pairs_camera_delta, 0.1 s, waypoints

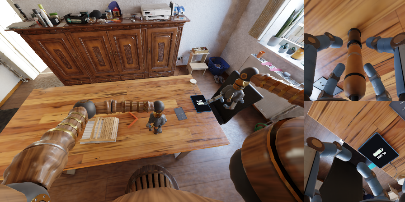R 552 22 829, 1 62 79, -6 -79 61, 22, tips 0 -21 163, 146 0 158, 0 21 163, -144 0 160. L 40 211 911, 0 62 79, -95 24 -20, 70, tips 0 45 179, 45 0 179, 0 -45 179, -45 0 179. Base. Camera 987, 0 -61 -79

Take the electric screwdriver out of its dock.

R: position x=+0 y=+0 z=+0 rotation rx=+0.2 ry=+0.2 rz=+0.4 grip=-1 thumb thumb_x=+0 thumb_y=+0 thumb_z=+0 index index_x=-1 index_y=+0 index_z=+0 middle middle_x=+0 middle_y=+0 middle_z=+0 ring ring_x=-4 ring_y=+0 ring_z=-3 | L: position x=+0 y=+6 z=+9 rotation rx=+0.2 ry=-0.1 rz=-0.5 thumb thumb_x=+0 thumb_y=+0 thumb_z=+0 index index_x=+0 index_y=+0 index_z=+0 middle middle_x=+0 middle_y=+0 middle_z=+0 ring ring_x=+0 ring_y=+0 ring_z=+0 | base forward=+0 left=+0 turn_left=+0.0
